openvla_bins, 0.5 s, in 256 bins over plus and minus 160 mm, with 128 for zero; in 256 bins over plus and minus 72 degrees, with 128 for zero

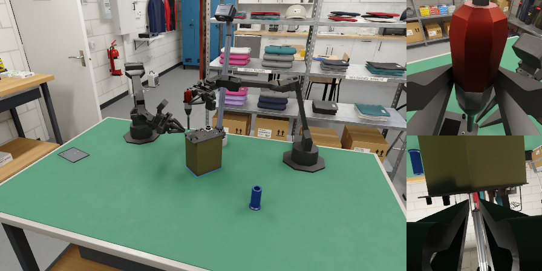R -96 -27 1252, 94 34 -2, 20 -50 84, 9. L -68 -147 1186, -70 56 -44, -68 -33 66, 33. Camera 1507, 0 -89 -45

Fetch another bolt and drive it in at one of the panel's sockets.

58 137 135 148 128 143 36 153 115 119 129 125 128 87
